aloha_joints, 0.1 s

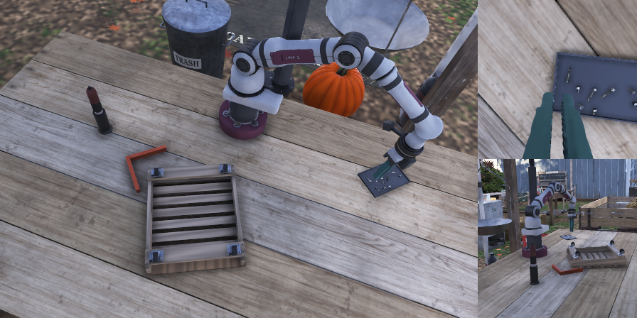R joints -80 55 67 -25 77 14, 97 477 75, 2 -13 -99, -71 69 -11, 9. Camera 806 200 986, -54 -13 -83, -33 94 7
[-1.392, 0.961, 1.164, -0.435, 1.351, 0.241, 0.11]

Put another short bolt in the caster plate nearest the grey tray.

[-1.427, 1.123, 0.880, -0.481, 1.494, 0.180, 0.12]
